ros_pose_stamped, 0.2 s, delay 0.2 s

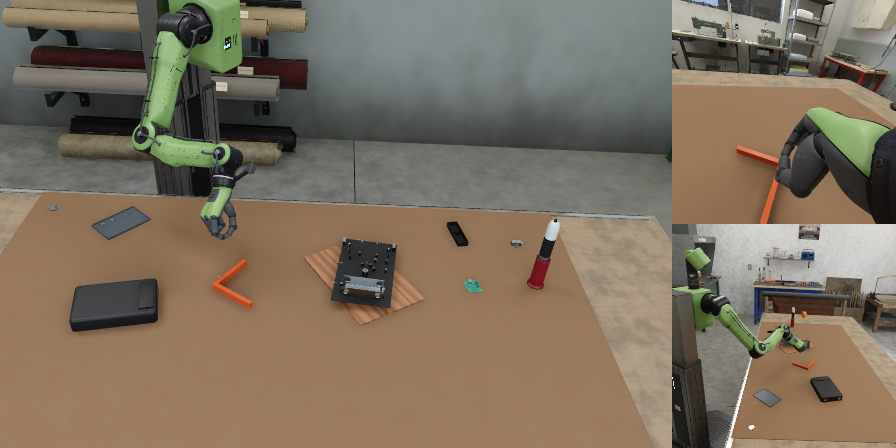R 504 -520 894, 40 -7 -91, -7 -100 5, 0, tips 18 39 106, 19 51 108, 7 45 63, -11 43 56. Base. Camera 1384 -1539 1953, -38 70 -60, 86 50 4
pose: {position: {x: 0.5036, y: -0.5196, z: 0.8942}, orientation: {x: 0.978, y: -0.030, z: 0.205, w: 0.031}}
gripper: {position: 0.0000}
thumb: {thumb_x: 0.0178, thumb_y: 0.0391, thumb_z: 0.1062}
index: {index_x: 0.0191, index_y: 0.0514, index_z: 0.1079}
middle: {middle_x: 0.0068, middle_y: 0.0451, middle_z: 0.0631}
ring: {ring_x: -0.0107, ring_y: 0.0431, ring_z: 0.0559}
base: {forward: 0.0000, left: 0.0000, turn_left: 0.000}

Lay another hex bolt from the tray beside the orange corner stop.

pose: {position: {x: 0.5040, y: -0.5189, z: 0.8815}, orientation: {x: 0.977, y: -0.031, z: 0.205, w: 0.036}}
thumb: {thumb_x: 0.0189, thumb_y: 0.0461, thumb_z: 0.1023}
index: {index_x: 0.0201, index_y: 0.0464, index_z: 0.1059}
middle: {middle_x: 0.0068, middle_y: 0.0452, middle_z: 0.0631}
ring: {ring_x: -0.0108, ring_y: 0.0432, ring_z: 0.0559}
